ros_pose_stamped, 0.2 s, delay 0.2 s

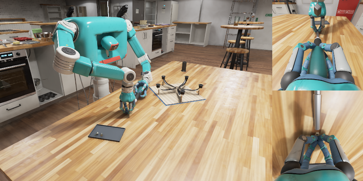R 430 -231 13, 0 -1 -100, 87 -50 0, 3, tips 0 -9 122, 9 0 121, 0 8 121, -8 0 121. L 382 -51 42, 25 -95 -19, -65 -31 69, 24, tips 0 16 122, 15 0 122, 0 -22 122, -22 0 122. Base. Camera 930 -890 512, -51 76 -41, 83 56 0
right_pose: {position: {x: 0.4302, y: -0.2311, z: 0.0132}, orientation: {x: 0.865, y: 0.502, z: -0.003, w: 0.003}}
right_gripper: {position: 0.0032}
right_thumb: {thumb_x: 0.0000, thumb_y: -0.0090, thumb_z: 0.1217}
right_index: {index_x: 0.0086, index_y: 0.0000, index_z: 0.1212}
right_middle: {middle_x: 0.0000, middle_y: 0.0077, middle_z: 0.1215}
right_ring: {ring_x: -0.0083, ring_y: 0.0000, ring_z: 0.1212}
left_pose: {position: {x: 0.3820, y: -0.0505, z: 0.0425}, orientation: {x: 0.743, y: -0.200, z: 0.319, w: 0.553}}
left_gripper: {position: 0.0244}
left_thumb: {thumb_x: 0.0000, thumb_y: 0.0158, thumb_z: 0.1225}
left_index: {index_x: 0.0154, index_y: 0.0000, index_z: 0.1219}
left_middle: {middle_x: 0.0000, middle_y: -0.0220, middle_z: 0.1223}
left_ring: {ring_x: -0.0224, ring_y: 0.0000, ring_z: 0.1222}
base: {forward: 0.0000, left: 0.0000, turn_left: 0.000}

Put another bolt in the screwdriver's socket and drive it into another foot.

right_pose: {position: {x: 0.4303, y: -0.2311, z: 0.0131}, orientation: {x: 0.865, y: 0.502, z: -0.003, w: 0.003}}
right_gripper: {position: 0.0000}
right_thumb: {thumb_x: 0.0000, thumb_y: -0.0079, thumb_z: 0.1213}
right_index: {index_x: 0.0069, index_y: 0.0000, index_z: 0.1206}
right_middle: {middle_x: 0.0000, middle_y: 0.0060, middle_z: 0.1206}
right_ring: {ring_x: -0.0069, ring_y: 0.0000, ring_z: 0.1206}
left_pose: {position: {x: 0.3832, y: -0.0521, z: 0.0438}, orientation: {x: 0.744, y: -0.200, z: 0.319, w: 0.552}}
left_gripper: {position: 0.0094}
left_thumb: {thumb_x: -0.0020, thumb_y: 0.0009, thumb_z: 0.1135}
left_index: {index_x: -0.0045, index_y: -0.0060, index_z: 0.1098}
left_middle: {middle_x: -0.0080, middle_y: 0.0110, middle_z: 0.0993}
left_ring: {ring_x: 0.0097, ring_y: -0.0050, ring_z: 0.1021}
